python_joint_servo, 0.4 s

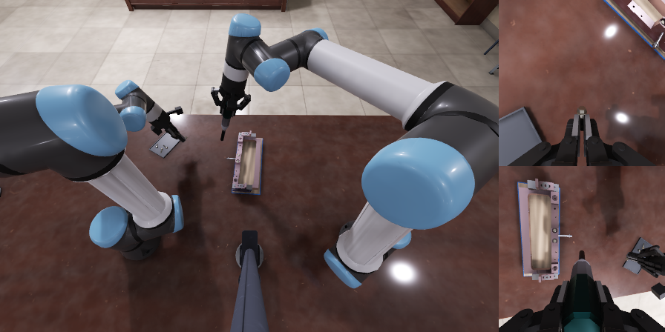R joints 35 12 86 105 78 37, 449 80 300, -2 23 -97, 1 97 23, 29. L joints -17 3 129 121 67 105, 484 315 93, -4 -42 -90, -82 -51 28, 4. Camera -94 1 847, 50 0 -87, 1 -100 0
right.servo_j([0.617, 0.215, 1.503, 1.839, 1.367, 0.637])
right.gripper.move(0.029)
left.servo_j([-0.302, 0.049, 2.246, 2.111, 1.175, 1.836])
left.gripper.move(0.004)

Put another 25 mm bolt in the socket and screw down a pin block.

right.servo_j([0.570, 0.206, 1.589, 2.072, 1.155, 0.623])
right.gripper.move(0.019)
left.servo_j([-0.350, 0.009, 2.298, 1.951, 0.864, 1.273])
left.gripper.move(0.000)
